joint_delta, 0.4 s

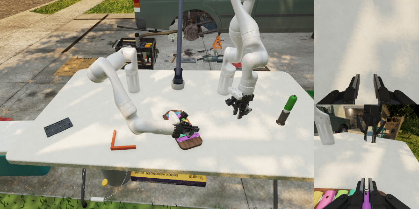R joints -5 77 -40 74 -35 55 131, 509 84 69, -35 86 -37, 91 40 8, 8. L joints 23 26 30 120 -20 39 -95, 420 320 111, 0 0 -100, -91 -41 0, 30. Camera 1209 -29 790, -78 -9 -62, -9 100 -3

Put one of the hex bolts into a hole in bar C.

R499503499502500495504497
